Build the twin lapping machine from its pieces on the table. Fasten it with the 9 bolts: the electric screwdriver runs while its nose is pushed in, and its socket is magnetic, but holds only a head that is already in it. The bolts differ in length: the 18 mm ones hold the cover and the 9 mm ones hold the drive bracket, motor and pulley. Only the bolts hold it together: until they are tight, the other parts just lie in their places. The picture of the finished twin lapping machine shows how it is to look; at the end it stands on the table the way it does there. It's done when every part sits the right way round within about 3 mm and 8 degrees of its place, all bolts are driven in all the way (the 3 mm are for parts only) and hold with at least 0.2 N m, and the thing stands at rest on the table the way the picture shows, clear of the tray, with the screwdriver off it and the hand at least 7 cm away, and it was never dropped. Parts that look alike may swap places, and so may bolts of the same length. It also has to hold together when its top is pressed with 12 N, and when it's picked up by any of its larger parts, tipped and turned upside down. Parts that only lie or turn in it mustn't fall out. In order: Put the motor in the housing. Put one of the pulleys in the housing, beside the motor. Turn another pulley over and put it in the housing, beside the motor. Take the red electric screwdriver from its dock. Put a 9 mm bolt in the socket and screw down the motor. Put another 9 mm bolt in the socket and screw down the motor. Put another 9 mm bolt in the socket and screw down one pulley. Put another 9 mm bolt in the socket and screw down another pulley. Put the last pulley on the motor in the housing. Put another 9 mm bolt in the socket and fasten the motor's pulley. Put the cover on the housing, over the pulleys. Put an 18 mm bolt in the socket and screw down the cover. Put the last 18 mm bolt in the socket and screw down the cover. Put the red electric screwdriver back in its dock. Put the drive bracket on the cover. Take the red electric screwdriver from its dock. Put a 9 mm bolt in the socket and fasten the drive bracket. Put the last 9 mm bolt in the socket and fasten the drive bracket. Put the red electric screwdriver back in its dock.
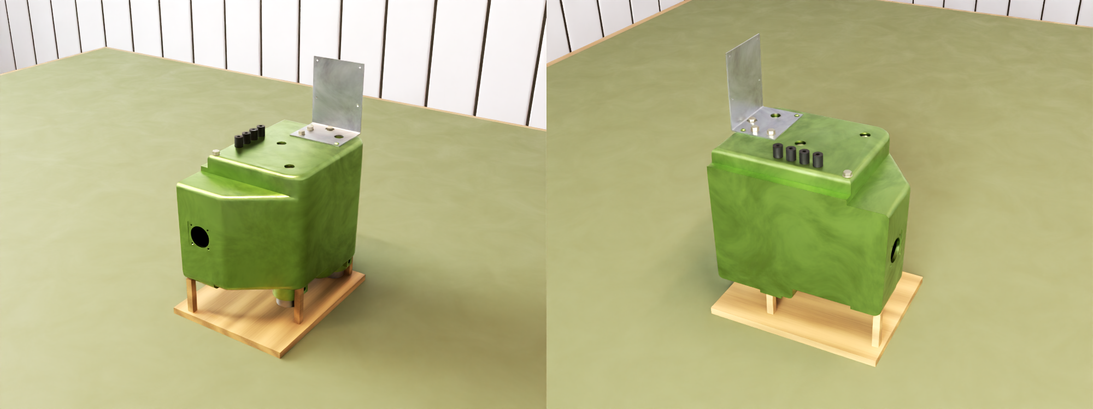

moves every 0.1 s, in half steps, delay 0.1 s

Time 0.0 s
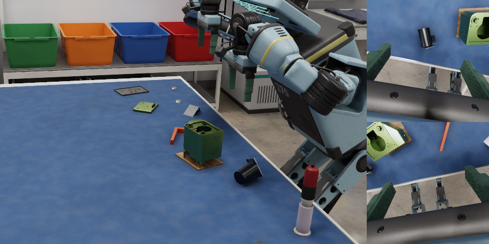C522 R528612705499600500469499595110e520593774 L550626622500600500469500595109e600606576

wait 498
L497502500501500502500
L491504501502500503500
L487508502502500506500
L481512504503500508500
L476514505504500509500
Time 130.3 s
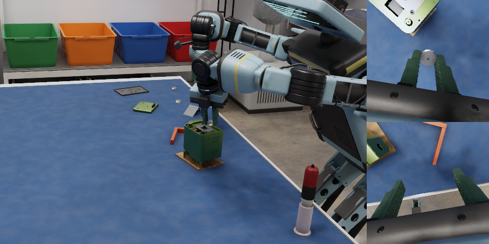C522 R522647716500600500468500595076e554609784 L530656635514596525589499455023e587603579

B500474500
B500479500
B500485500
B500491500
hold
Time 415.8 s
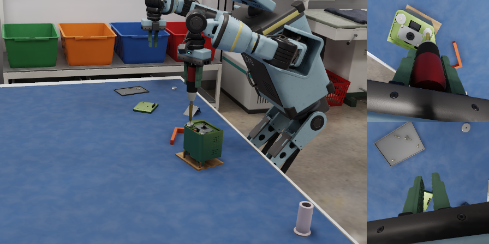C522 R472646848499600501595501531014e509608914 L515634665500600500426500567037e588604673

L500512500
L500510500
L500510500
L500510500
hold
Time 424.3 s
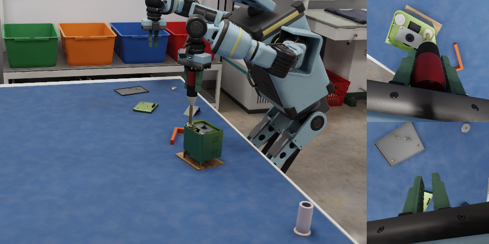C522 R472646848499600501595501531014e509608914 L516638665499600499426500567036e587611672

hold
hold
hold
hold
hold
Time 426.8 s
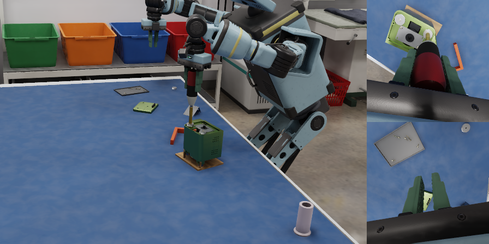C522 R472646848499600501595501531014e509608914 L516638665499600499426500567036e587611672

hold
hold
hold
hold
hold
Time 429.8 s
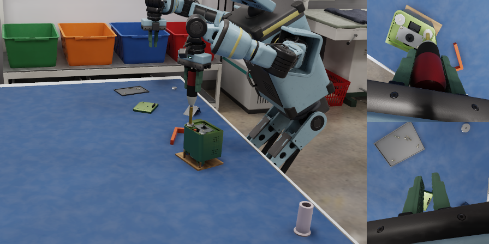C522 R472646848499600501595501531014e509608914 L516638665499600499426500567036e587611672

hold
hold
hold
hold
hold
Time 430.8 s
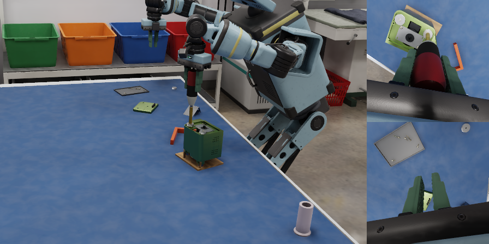C522 R472646848499600501595501531014e509608914 L516638665499600499426500567036e587611672

hold
hold
hold
hold
hold
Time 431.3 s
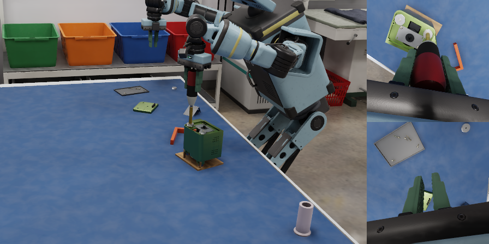C522 R472646848499600501595501531014e509608914 L516638665499600499426500567036e587611672

hold
hold
hold
hold
hold
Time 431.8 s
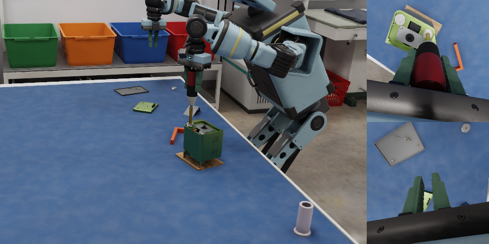C522 R472646848499600501595501531014e509608914 L516638665499600499426500567036e587611672

hold
hold
hold
hold
hold
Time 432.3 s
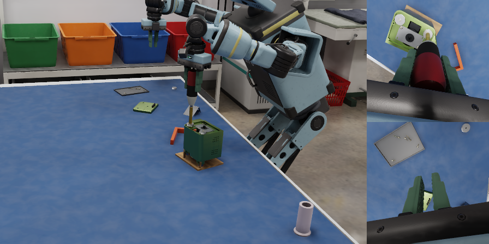C522 R472646848499600501595501531014e509608914 L516638665499600499426500567036e587611672

hold
hold
hold
hold
hold
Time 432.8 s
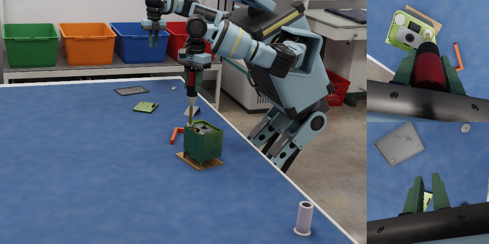C522 R472646848499600501595501531014e509608914 L516638665499600499426500567036e587611672

hold
hold
hold
hold
hold
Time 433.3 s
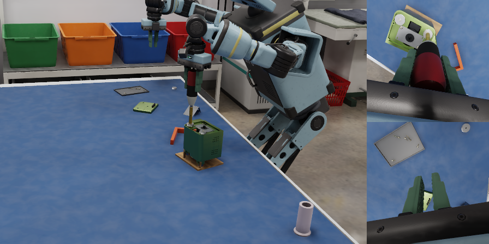C522 R472646848499600501595501531014e509608914 L516638665499600499426500567036e587611672

hold
hold
hold
hold
hold
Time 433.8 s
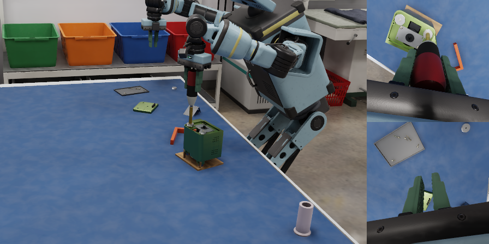C522 R472646848499600501595501531014e509608914 L516638665499600499426500567036e587611672

hold
hold
hold
hold
hold
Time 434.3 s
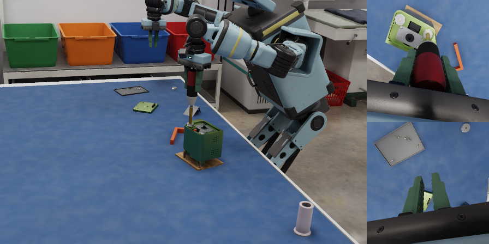C522 R472646848499600501595501531014e509608914 L516638665499600499426500567036e587611672

hold
hold
hold
hold
hold
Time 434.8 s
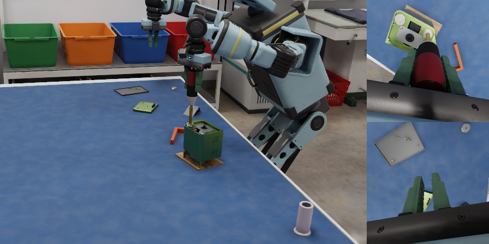C522 R472646848499600501595501531014e509608914 L516638665499600499426500567036e587611672

hold
hold
hold
hold
hold
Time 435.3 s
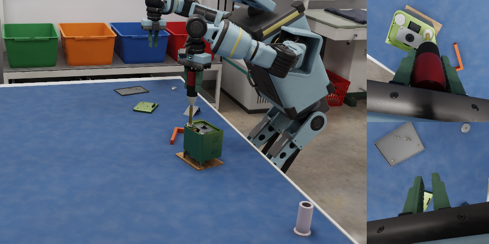C522 R472646848499600501595501531014e509608914 L516638665499600499426500567036e587611672

hold
hold
hold
hold
hold
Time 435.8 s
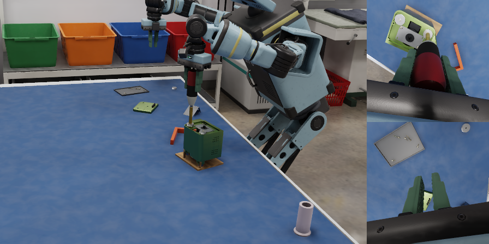C522 R472646848499600501595501531014e509608914 L516638665499600499426500567036e587611672

hold
hold
hold
hold
hold
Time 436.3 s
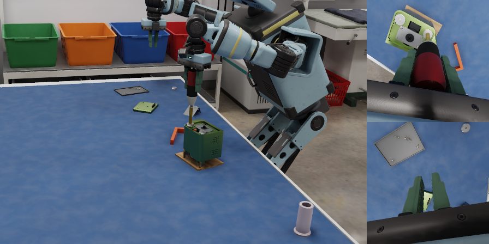C522 R472646848499600501595501531014e509608914 L516638665499600499426500567036e587611672

hold
hold
hold
hold
hold
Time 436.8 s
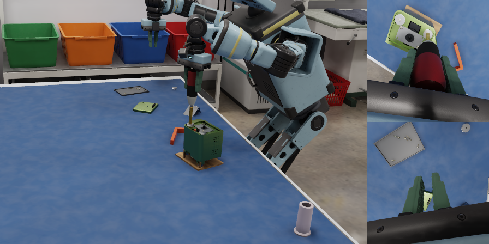C522 R472646848499600501595501531014e509608914 L516638665499600499426500567036e587611672

hold
hold
hold
hold
hold
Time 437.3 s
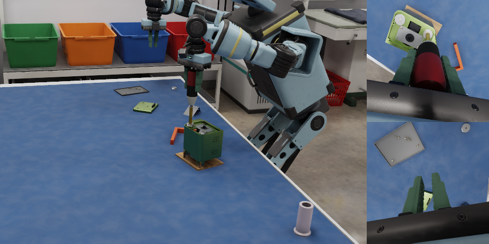C522 R472646848499600501595501531014e509608914 L516638665499600499426500567036e587611672

hold
hold
hold
hold
hold
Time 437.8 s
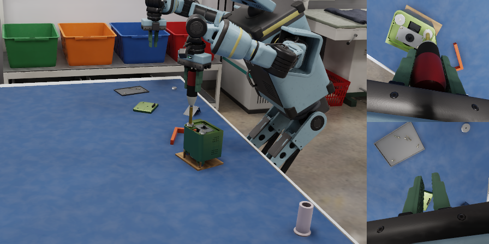C522 R472646848499600501595501531014e509608914 L516638665499600499426500567036e587611672

hold
hold
hold
hold
hold
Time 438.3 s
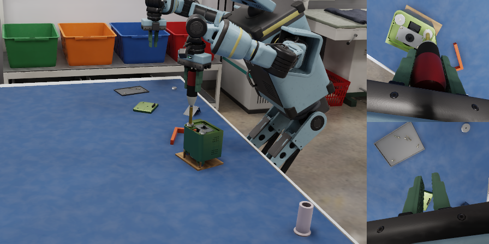C522 R472646848499600501595501531014e509608914 L516638665499600499426500567036e587611672

hold
hold
hold
hold
hold
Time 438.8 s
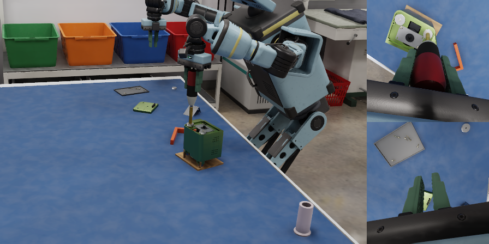C522 R472646848499600501595501531014e509608914 L516638665499600499426500567036e587611672

hold
hold
hold
hold
hold
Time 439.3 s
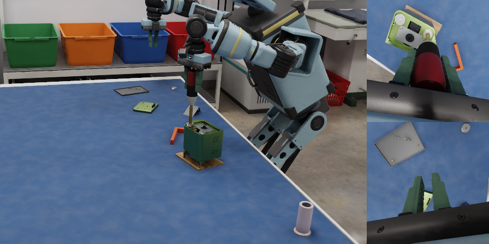C522 R472646848499600501595501531014e509608914 L516638665499600499426500567036e587611672

hold
hold
hold
hold
hold
